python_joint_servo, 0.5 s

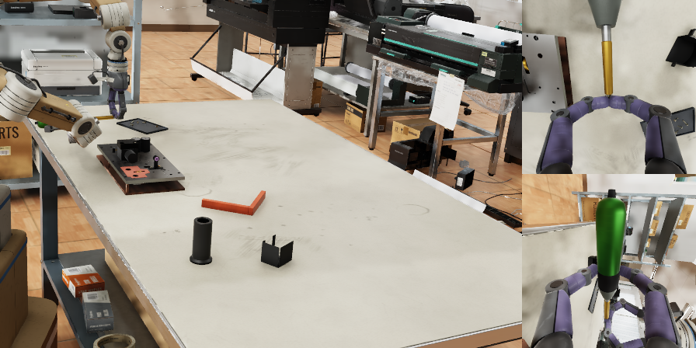R joints 58 9 -93 65 -24 45 36, 302 117 852, -38 91 -16, -8 13 99, 27, tips 0 -23 145, 0 21 146. L joints 101 19 -114 88 -69 9 99, 426 195 846, 0 0 -100, -50 87 0, 0, tips 0 7 129, 0 -6 130. Torso joints 471. Base. Camera 766 -1979 1457, 5 94 -33, 100 -2 8
right.servo_j([1.009, 0.155, -1.629, 1.128, -0.419, 0.786, 0.634])
right.gripper.move(0.027)
right.move_thumb(0.000, -0.023, 0.145)
right.move_index(0.000, 0.021, 0.146)
left.servo_j([1.759, 0.328, -1.994, 1.537, -1.202, 0.161, 1.732])
left.gripper.move(0.000)
left.move_thumb(0.000, 0.007, 0.129)
left.move_index(0.000, -0.006, 0.130)
torso.move(0.471)
base.move(0.000, 0.000, 0.000)

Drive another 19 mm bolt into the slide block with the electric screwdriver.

right.servo_j([1.010, 0.155, -1.628, 1.131, -0.419, 0.785, 0.635])
right.gripper.move(0.012)
right.move_thumb(0.000, 0.006, 0.132)
right.move_index(0.000, -0.017, 0.126)
left.servo_j([1.761, 0.331, -1.989, 1.551, -1.205, 0.158, 1.742])
left.move_thumb(0.000, 0.004, 0.128)
left.move_index(0.000, -0.001, 0.127)
